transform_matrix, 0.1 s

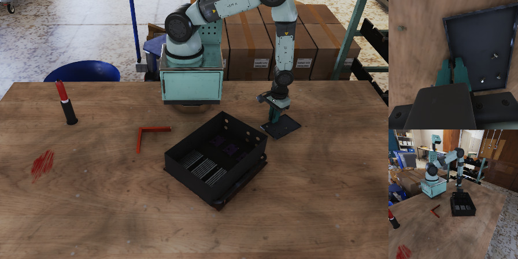R 144 352 15, 0 0 -100, 84 55 0, 10. Camera 1176 1 897, -74 1 -67, 1 100 0
matrix: -0.548 0.837 -0.001 0.144 0.837 0.548 -0.001 0.352 -0.001 -0.001 -1.000 0.015; gripper: 0.010

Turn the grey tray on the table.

matrix: -0.549 0.836 0.000 0.144 0.836 0.549 -0.001 0.352 -0.001 0.000 -1.000 0.015; gripper: 0.000
